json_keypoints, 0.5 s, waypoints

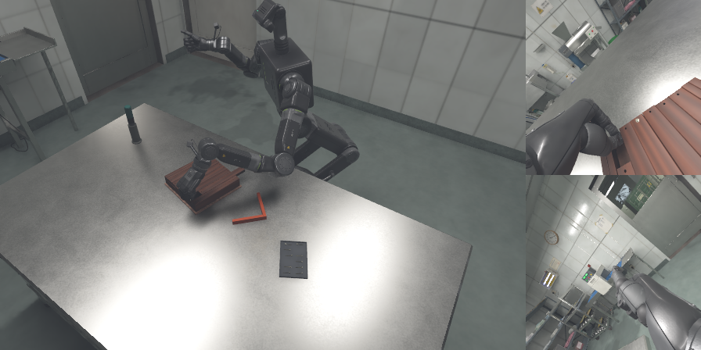R 470 -383 312, 94 34 2, 34 -94 0, 0, tips 54 100 78, 23 46 56, 5 44 53, -12 42 46, -29 43 47. L 576 467 53, 0 0 -100, -90 -44 0, 0, tips 17 -37 125, 19 -43 123, 7 -45 70, -10 -42 62, -21 -41 56. Base. Camera 575 1464 1059, -21 -70 -68, -96 28 1
{"right": {"points": [357.6, -424.6, 309.4, 466.7, -373.9, 312.3, 473.6, -392.7, 312.4], "thumb": [53.9, 100.4, 77.7], "index": [23.1, 46.3, 56.3], "middle": [5.0, 44.5, 53.1], "ring": [-12.5, 41.8, 46.2], "little": [-29.0, 42.8, 47.2]}, "left": {"points": [575.3, 467.3, 173.5, 566.5, 462.6, 53.5, 584.5, 471.4, 53.5], "thumb": [16.6, -37.2, 125.1], "index": [18.7, -43.4, 122.9], "middle": [6.6, -44.8, 69.6], "ring": [-9.6, -42.0, 62.2], "little": [-21.2, -40.8, 55.9]}, "base": [0.0, 0.0, 0.000]}

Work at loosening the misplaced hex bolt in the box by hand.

{"right": {"points": [357.2, -424.5, 309.6, 466.4, -373.8, 312.5, 473.2, -392.5, 312.5], "index": [23.5, 47.9, 55.3], "middle": [5.0, 46.1, 53.1], "ring": [-12.6, 43.0, 45.3], "little": [-29.0, 43.1, 47.0]}, "left": {"points": [574.7, 469.9, 174.3, 563.9, 464.2, 54.3, 585.7, 475.0, 54.3], "thumb": [16.8, -31.6, 124.7], "index": [15.9, -58.0, 125.8], "middle": [6.7, -44.8, 68.8], "ring": [-9.6, -42.0, 61.8], "little": [-21.0, -40.8, 55.5]}}
